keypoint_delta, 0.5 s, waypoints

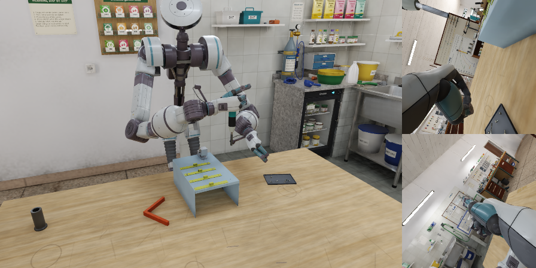R 189 305 1240, 61 -5 79, 79 -3 -61, 0, tips 85 117 98, 32 51 85, 7 51 84. L 325 630 1211, 63 69 -35, 13 35 93, 0, tips 24 -50 132, 28 -66 134, 9 -56 81. Base. Camera 752, 0 37 93, 100 1 0

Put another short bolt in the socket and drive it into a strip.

R548484503502503500502503500t499501500i501502493m500502493 L440505506532427449518429453t501497499i501503499m500500501 B500500500
